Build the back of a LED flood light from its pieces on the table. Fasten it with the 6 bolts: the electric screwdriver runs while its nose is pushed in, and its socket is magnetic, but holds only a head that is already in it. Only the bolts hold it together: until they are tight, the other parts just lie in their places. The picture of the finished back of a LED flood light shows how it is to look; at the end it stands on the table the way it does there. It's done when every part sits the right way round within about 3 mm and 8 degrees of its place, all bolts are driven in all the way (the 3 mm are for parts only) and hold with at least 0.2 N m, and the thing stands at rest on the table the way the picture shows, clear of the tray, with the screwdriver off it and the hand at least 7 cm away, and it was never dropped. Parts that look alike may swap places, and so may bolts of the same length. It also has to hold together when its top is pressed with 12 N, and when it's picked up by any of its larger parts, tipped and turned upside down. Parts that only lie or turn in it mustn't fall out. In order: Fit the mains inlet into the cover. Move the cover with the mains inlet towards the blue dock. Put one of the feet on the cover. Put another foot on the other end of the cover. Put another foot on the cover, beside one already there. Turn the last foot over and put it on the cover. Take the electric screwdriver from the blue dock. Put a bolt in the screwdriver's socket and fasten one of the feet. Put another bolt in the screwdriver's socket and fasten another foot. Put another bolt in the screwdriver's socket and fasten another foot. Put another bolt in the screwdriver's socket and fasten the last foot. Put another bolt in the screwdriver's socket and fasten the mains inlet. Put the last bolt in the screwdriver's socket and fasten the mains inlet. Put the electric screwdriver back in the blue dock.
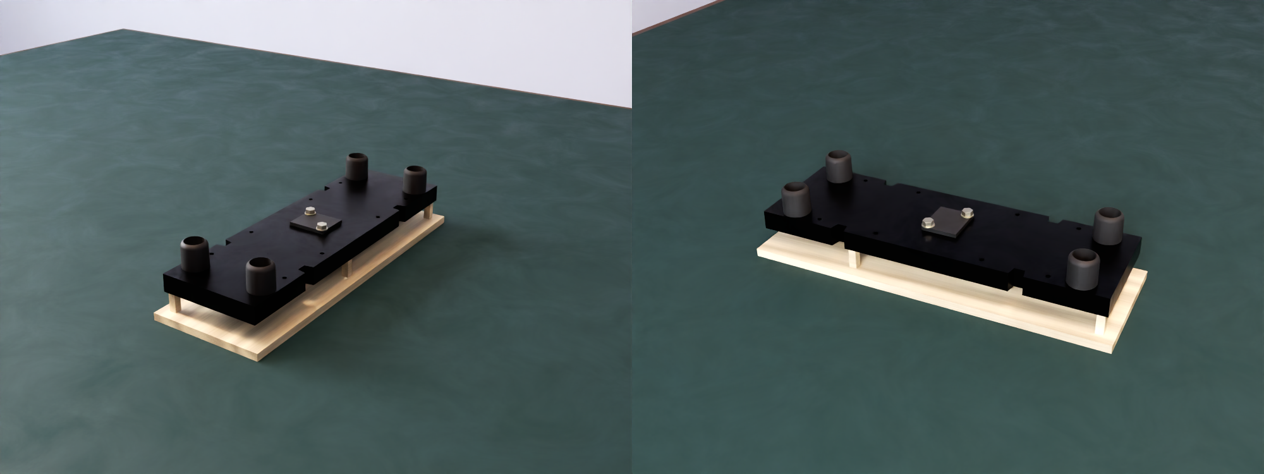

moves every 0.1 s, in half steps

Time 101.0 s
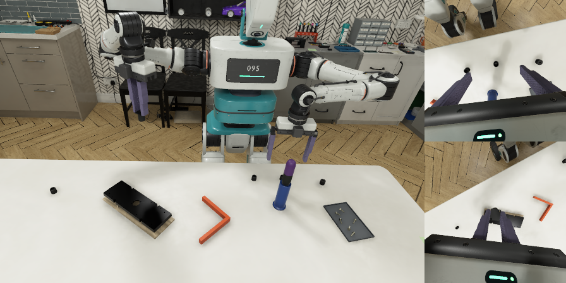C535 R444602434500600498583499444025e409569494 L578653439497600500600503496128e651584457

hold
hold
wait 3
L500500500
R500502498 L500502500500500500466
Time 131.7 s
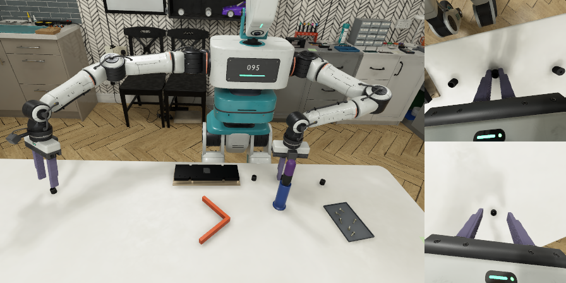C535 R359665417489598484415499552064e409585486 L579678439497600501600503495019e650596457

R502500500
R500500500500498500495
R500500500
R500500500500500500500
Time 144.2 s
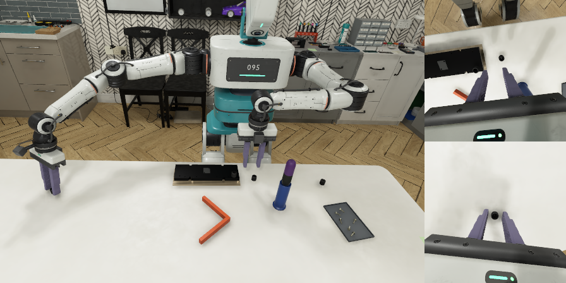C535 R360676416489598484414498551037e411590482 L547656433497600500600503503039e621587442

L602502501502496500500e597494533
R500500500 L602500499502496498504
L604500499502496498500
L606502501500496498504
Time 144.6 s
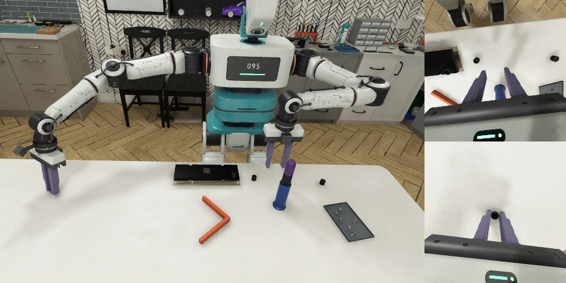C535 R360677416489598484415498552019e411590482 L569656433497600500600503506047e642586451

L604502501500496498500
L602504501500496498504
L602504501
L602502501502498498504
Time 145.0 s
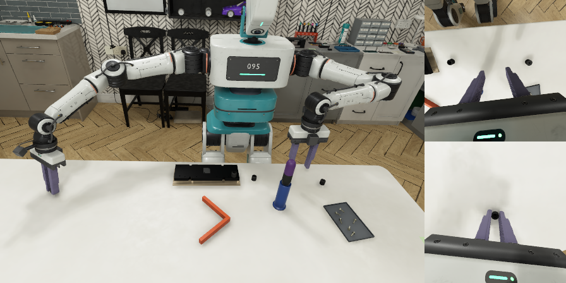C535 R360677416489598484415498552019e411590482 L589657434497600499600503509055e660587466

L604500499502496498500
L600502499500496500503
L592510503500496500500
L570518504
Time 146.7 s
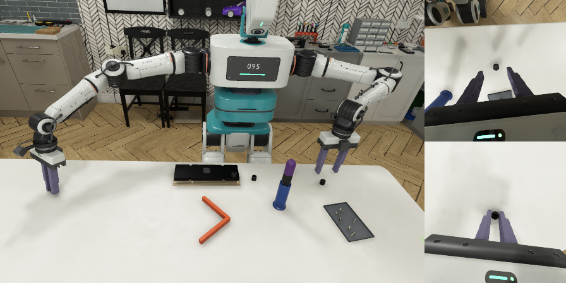C535 R360676416489598484415498552019e411590482 L618662434497600500599503512062e672588485

R502462502
R504438502500498500500
R514424504500492500500
R544434511502482500500
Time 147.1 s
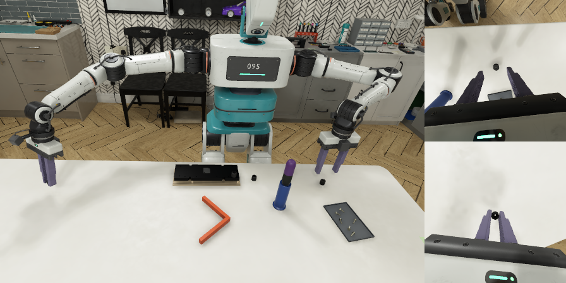C535 R360666416488598484414498551019e408585488 L618662434497600500599503512062e672588485

R573456520504470498500
R593478527506462498500
R603494531508458498500
R607498532506456498500
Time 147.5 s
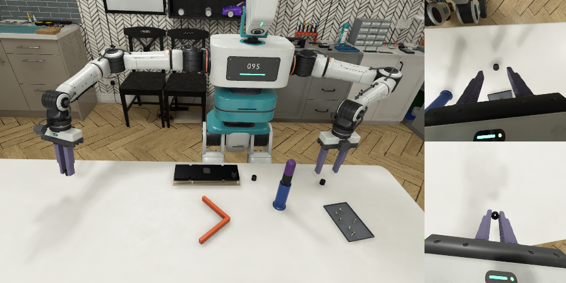C535 R379658422492599485404496526019e405585503 L618662434497600500599503512062e672588485

R607500532506456496500
R605502531504456496500
R605504531504456496500
R607502532504456496500
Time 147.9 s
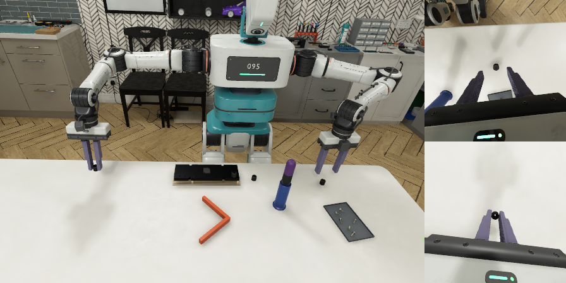C535 R401657428497599485400496494019e404587512 L618662434497600500599503512062e672588485

R607500532504456496500
R607500532502456496500e500510514
R607500530502456496500
R605500529502456496500
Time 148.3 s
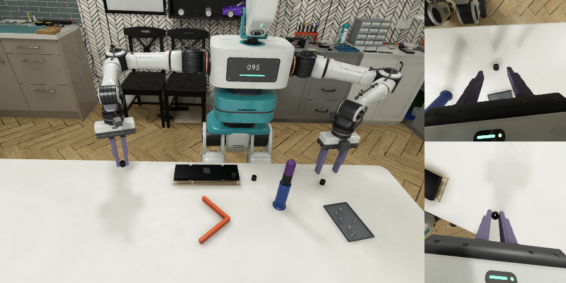C535 R421657434502599486406497466019e404589515 L618662434497600500599503512062e672589485

R605500529502456494500
R605498531500456494500
R607496530498456496500
R605496529498456496500
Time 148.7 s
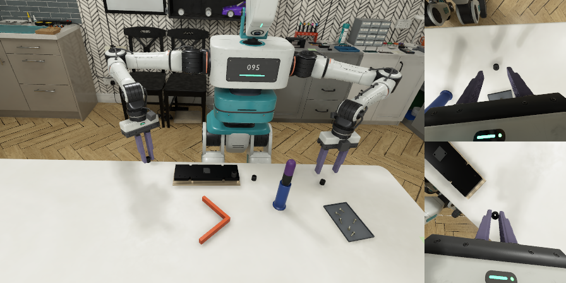C535 R446656440509599488425499434019e404588513 L618662434497600500599503512062e672589485

R603496529498456496500
R603498527496458494500
R595508525496462494500e504484454
R571528516498470496500
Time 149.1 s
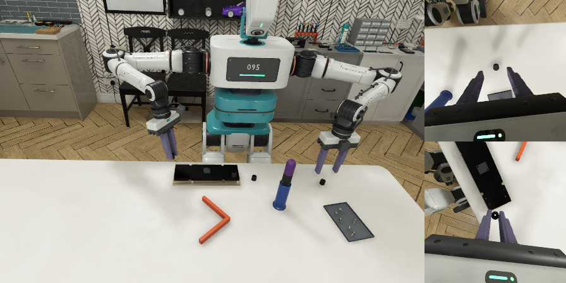C535 R467657446515598490449499414019e405586505 L618662434497600500599503512062e672589485

R544542509498482498500
R518544503e503498482
R504532500500498498500 Le500504500
R498516500e500498498
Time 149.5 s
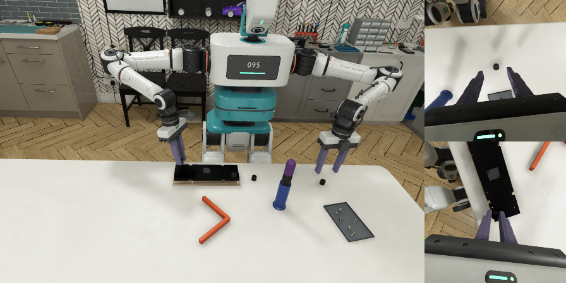C535 R473665447517598491457499410019e405586499 L618662434497600500599503512062e672588485

Le500504500
Re500492500
Le500506500
Re500494498
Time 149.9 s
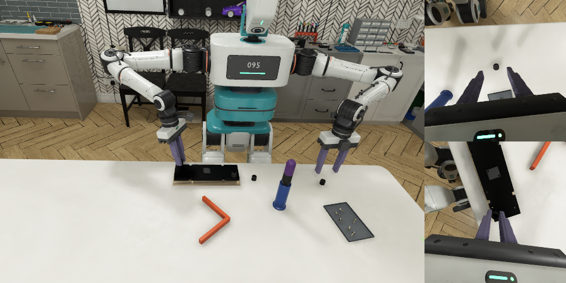C535 R473665447517598491457499410019e405586499 L618662434497600500599503512062e672588485

R500502500 Le500506500
Re500492498
Le500506500
Re500494500
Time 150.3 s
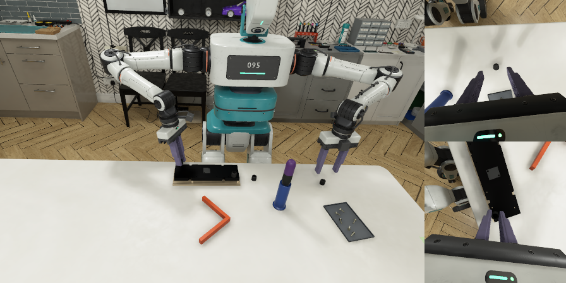C535 R473666447517598491457499410019e405586499 L618662434497600500599503512062e672588485

Le500506500
Re500492498
Le500506500
Re500492498
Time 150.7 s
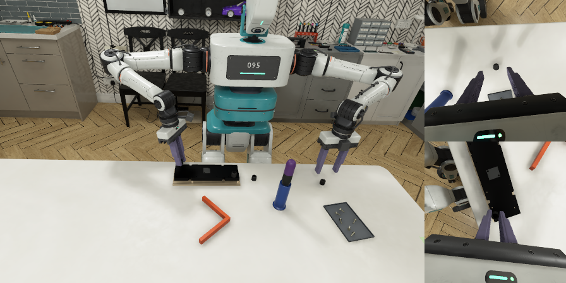C535 R473665447517598491457499410019e405586499 L618662434497600500599503512062e672588485

Le500506500
Re500494500
Le500506500
Re500492498
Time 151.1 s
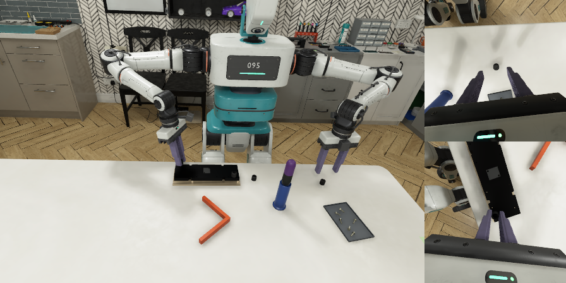C535 R473665447517598491457499410019e405586499 L618662434497600500599503512062e672588485

Le500506500
Re500494500
Le500506500
Re500492498
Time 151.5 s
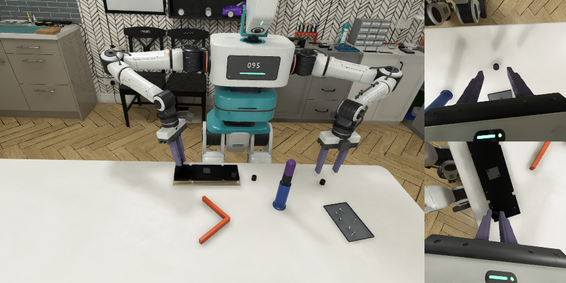C535 R473665447517598491457499410019e405586499 L618662434497600500599503512062e672588485

Le500504500
Re500494500
Le500506500
hold
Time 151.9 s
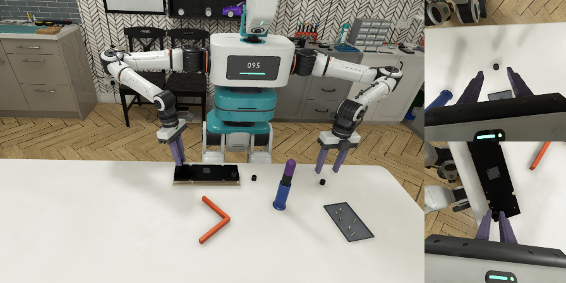C535 R473666447517598491457499410019e405586499 L618662434497600500599503512062e672588485

hold
hold
hold
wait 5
R500502498
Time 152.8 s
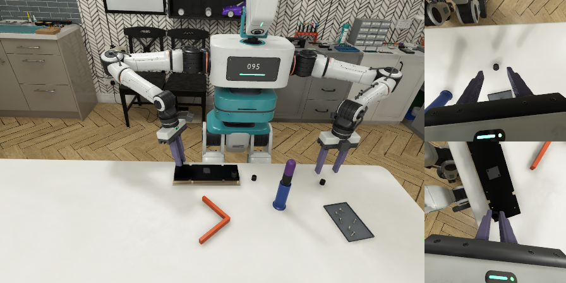C535 R473666447517598491457499410019e405586499 L618662434497600500599503512062e672588485

R498506496
R498508496
R498508498
R500508500
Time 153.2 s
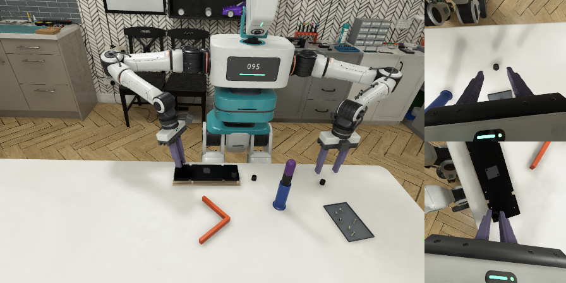C535 R473667446517598491457499410019e405586499 L618662434497600500599503512062e672588485

R500508500
R500506500
R500500500
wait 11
R500500500500500500515
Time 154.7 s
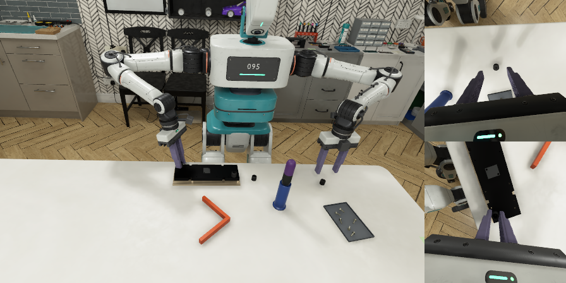C535 R473668446517598491457499410019e406587498 L618662434497600500599503512062e672588485

R500500500498500500512
hold
hold
hold
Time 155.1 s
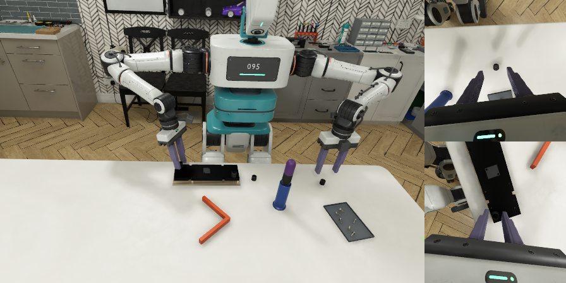C535 R473668446517598490457498410034e405587499 L618662434497600500599503512062e672588485

hold
hold
hold
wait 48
R500498500
